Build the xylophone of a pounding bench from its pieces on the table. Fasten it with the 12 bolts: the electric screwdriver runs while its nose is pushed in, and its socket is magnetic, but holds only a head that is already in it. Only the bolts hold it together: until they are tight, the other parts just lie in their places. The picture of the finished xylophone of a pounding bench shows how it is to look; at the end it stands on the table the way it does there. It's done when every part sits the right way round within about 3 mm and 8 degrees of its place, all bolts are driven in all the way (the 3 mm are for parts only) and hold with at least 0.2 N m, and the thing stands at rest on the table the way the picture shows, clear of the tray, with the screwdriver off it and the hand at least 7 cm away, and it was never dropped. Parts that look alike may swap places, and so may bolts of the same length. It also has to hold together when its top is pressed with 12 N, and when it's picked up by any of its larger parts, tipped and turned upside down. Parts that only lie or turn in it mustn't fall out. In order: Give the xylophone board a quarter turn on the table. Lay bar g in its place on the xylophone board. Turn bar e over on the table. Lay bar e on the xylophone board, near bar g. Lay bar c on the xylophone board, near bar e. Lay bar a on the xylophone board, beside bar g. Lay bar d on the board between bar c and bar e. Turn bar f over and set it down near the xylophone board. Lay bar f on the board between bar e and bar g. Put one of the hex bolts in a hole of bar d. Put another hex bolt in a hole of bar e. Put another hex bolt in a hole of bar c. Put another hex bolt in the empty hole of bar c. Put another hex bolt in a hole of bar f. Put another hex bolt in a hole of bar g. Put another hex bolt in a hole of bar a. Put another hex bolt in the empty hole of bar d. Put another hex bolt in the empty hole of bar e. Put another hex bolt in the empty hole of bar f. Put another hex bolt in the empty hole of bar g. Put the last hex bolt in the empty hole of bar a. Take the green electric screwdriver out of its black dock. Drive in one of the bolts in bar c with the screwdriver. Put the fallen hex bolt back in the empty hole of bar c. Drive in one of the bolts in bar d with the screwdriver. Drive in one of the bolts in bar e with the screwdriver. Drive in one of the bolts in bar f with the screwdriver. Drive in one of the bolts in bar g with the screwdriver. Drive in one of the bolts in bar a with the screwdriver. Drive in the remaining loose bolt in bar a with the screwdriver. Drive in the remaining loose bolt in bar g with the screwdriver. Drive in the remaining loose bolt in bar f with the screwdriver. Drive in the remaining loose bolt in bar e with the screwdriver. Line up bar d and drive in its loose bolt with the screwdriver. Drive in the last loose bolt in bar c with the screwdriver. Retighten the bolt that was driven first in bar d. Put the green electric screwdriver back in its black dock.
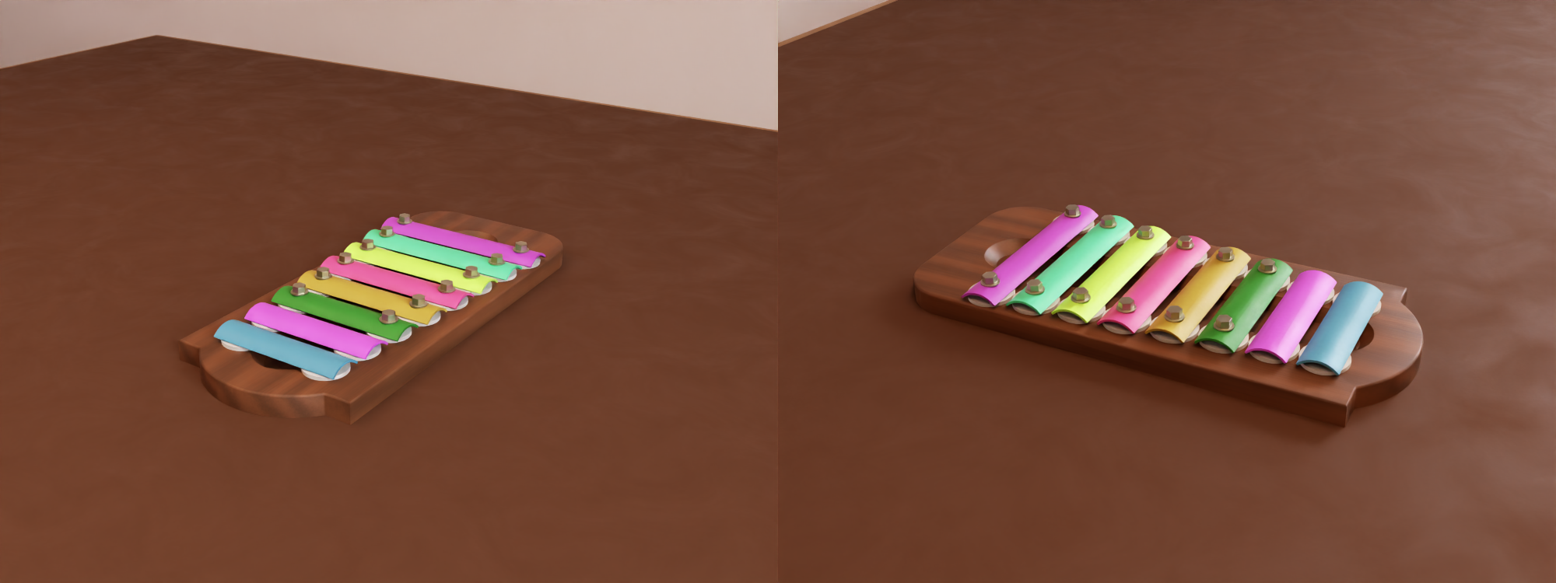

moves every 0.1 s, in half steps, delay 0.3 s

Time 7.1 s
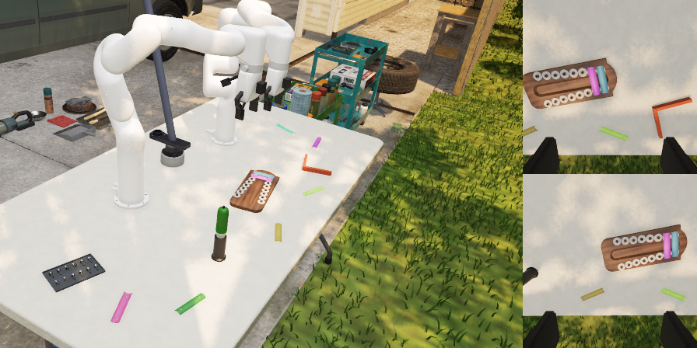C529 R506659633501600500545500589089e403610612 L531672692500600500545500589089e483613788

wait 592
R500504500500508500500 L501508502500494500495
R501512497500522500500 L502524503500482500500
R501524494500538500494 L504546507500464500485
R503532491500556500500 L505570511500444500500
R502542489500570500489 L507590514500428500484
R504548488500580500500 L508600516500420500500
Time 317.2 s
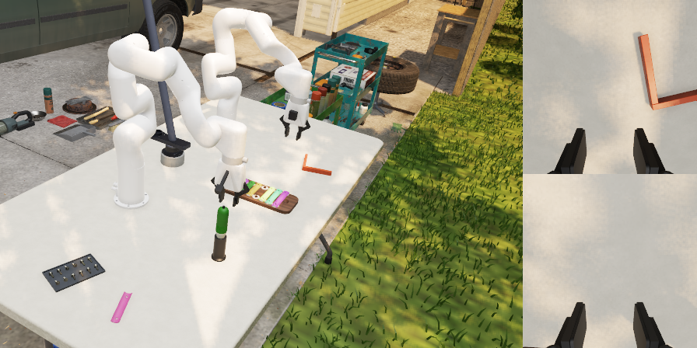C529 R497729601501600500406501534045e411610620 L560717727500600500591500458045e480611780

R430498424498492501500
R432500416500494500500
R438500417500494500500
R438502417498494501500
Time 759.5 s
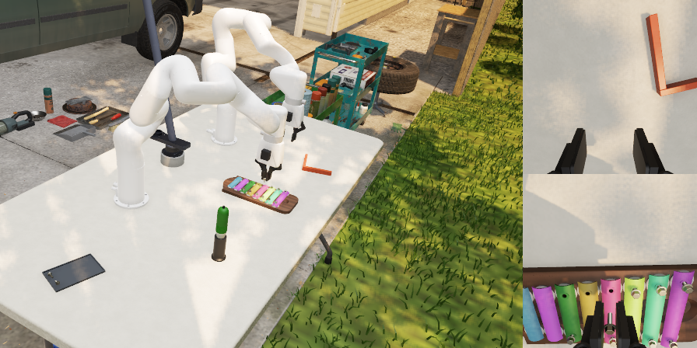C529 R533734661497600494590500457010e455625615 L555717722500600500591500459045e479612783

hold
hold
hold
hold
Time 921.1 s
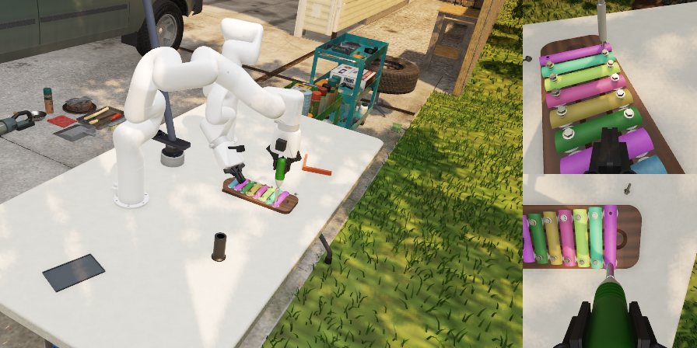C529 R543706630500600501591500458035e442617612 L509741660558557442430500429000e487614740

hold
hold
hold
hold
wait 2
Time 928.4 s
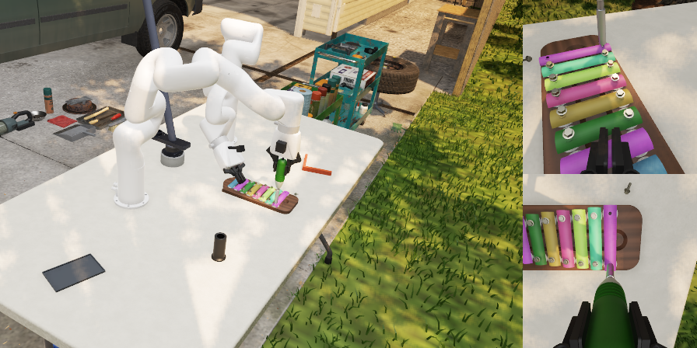C529 R544707630500600501591500458035e442618612 L509741660558557442430500429003e487614740

hold
hold
hold
hold
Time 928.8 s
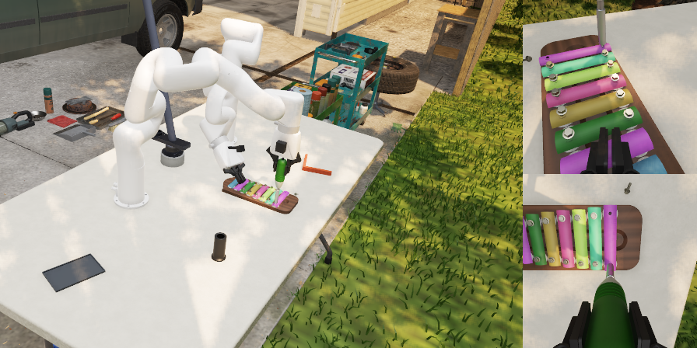C529 R544707630500600501591500458035e442618612 L509741660558557442430500429003e487614740

hold
hold
hold
hold
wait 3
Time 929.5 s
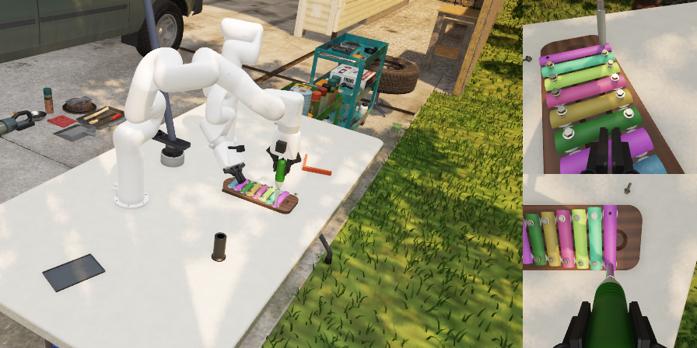C529 R544707630500600501591500458035e442618612 L509741660558557442430500429003e487614740

hold
hold
hold
hold
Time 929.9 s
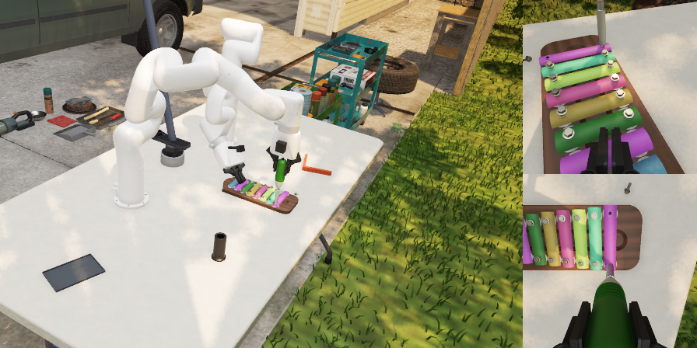C529 R544707630500600501591500458035e442618612 L509741660558557442430500429003e487614740

hold
hold
hold
hold
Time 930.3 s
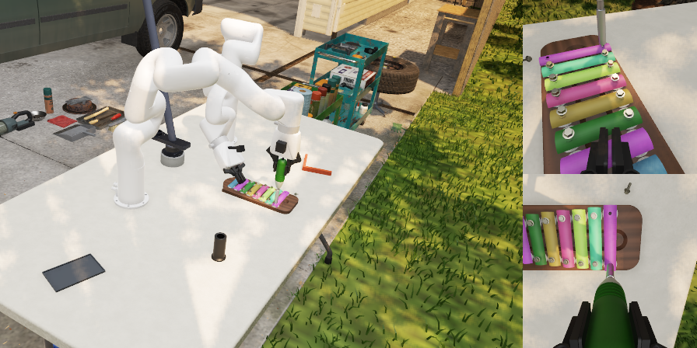C529 R544707630500600501591500458035e442618612 L509741660558557442430500429003e487614740

hold
hold
hold
hold
hold
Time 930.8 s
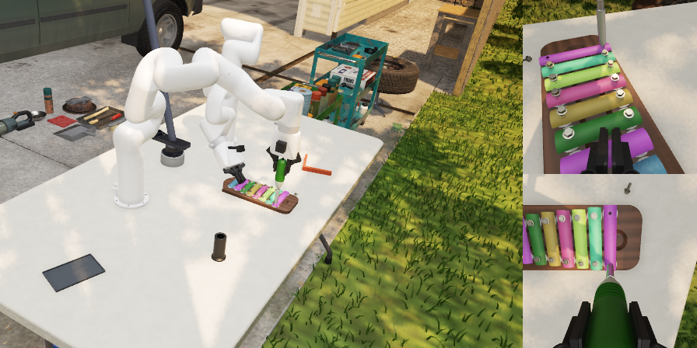C529 R544707630500600501591500458035e442618612 L509741660558557442430500429003e487614740

hold
hold
hold
hold
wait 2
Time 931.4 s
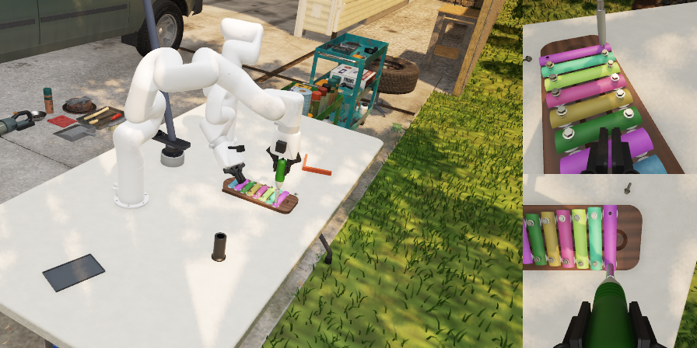C529 R544707630500600501591500458035e442618612 L509741660558557442430500429003e487614740

hold
hold
hold
hold
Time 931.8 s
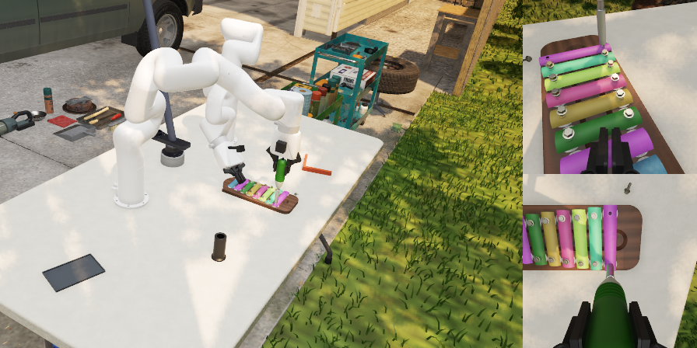C529 R544707630500600501591500458035e442618612 L509741660558557442430500429003e487614740

hold
hold
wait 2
L500504500
L500506500
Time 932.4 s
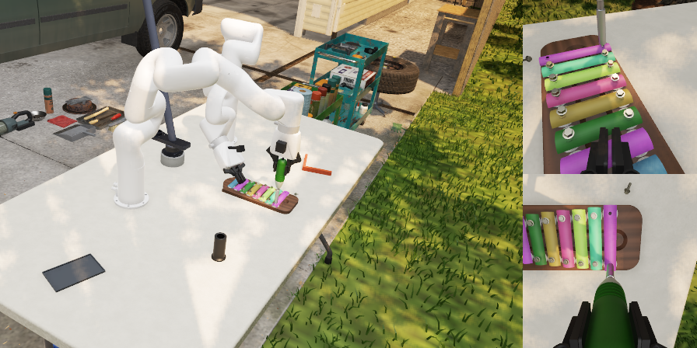C529 R544707630500600501591500458035e442618612 L509741660558557442430500429003e487614740

L500508500
L498506501
hold
hold
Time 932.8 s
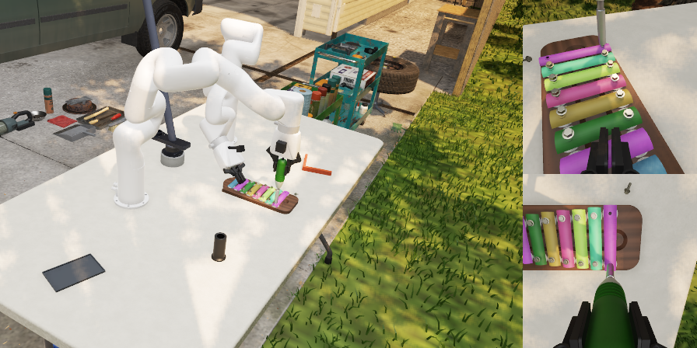C529 R544707630500600501591500458035e442618612 L509741660559556442430500429003e487614740

hold
hold
hold
hold
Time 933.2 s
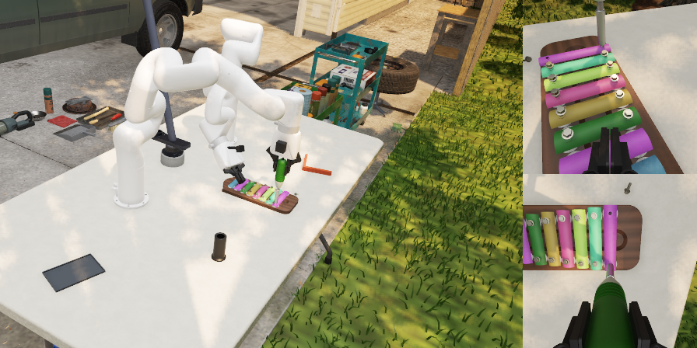C529 R544707630500600501591500458035e442618612 L509741659559556442430500429001e487614740

hold
hold
hold
L499508503
hold
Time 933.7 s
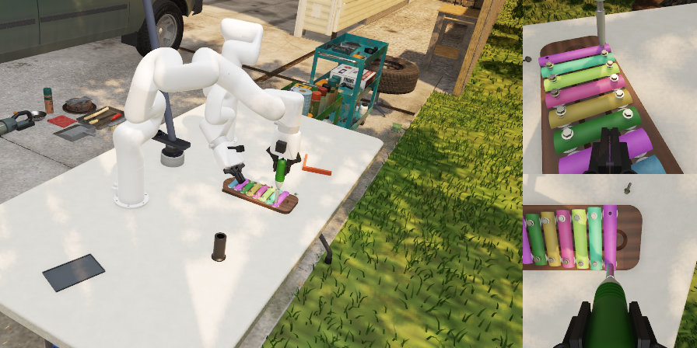C529 R544707630500600501591500458035e442618612 L509741659559556442430500429000e487614740

hold
hold
hold
hold
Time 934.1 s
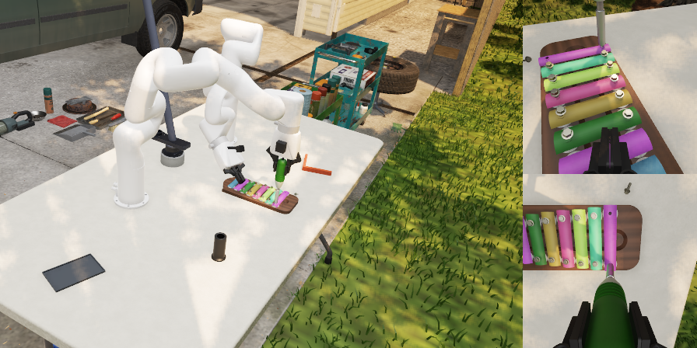C529 R544707630500600501591500458035e442618612 L509741659559556441430500429000e487614740

hold
hold
R500500500
R500502500
R500506500
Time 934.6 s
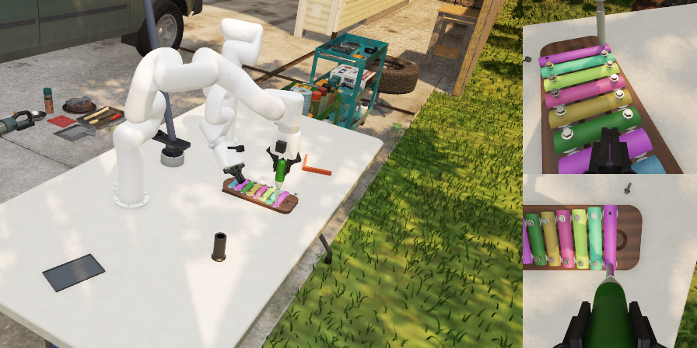C529 R544707630500600501591500458035e442618612 L509741659559556441430500429000e487614740

R500508500
hold
hold
R497508499
hold
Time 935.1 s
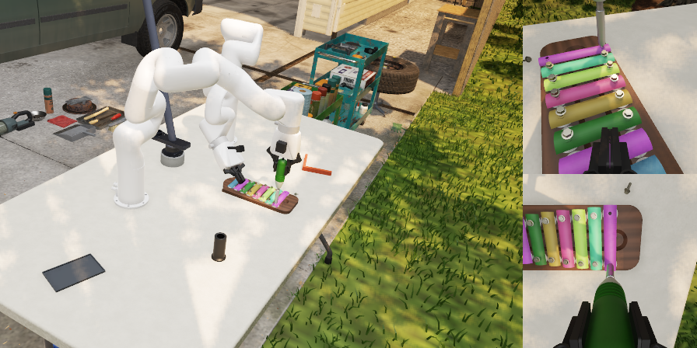C529 R544708630500600501591501458035e443618612 L509741659559556441430500429000e487614740

R500508500
R500510500
hold
hold
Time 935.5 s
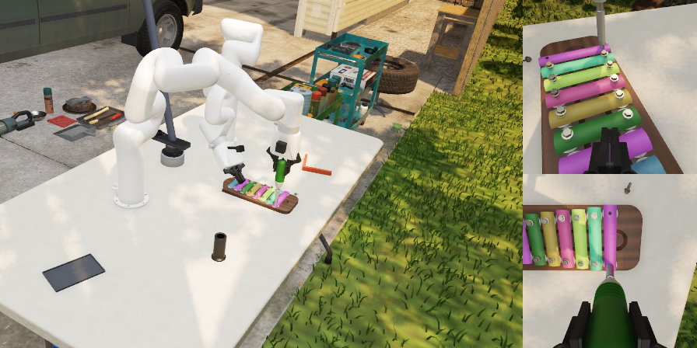C529 R544708630500600501591500458035e443618612 L509741659559556441430500429000e487614740

hold
R497510499
hold
hold
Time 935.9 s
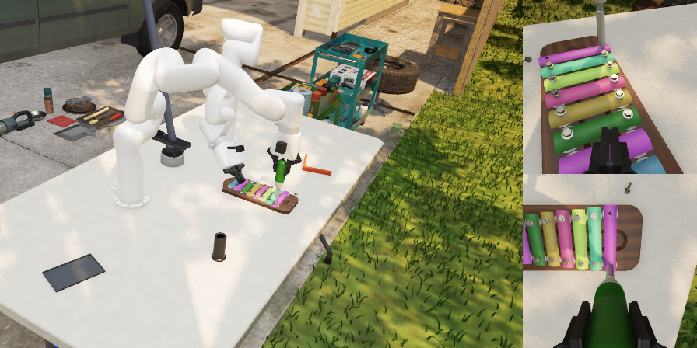C529 R544708630500600501591501458035e443618612 L509741659559556441430500429000e487614740

hold
hold
hold
hold
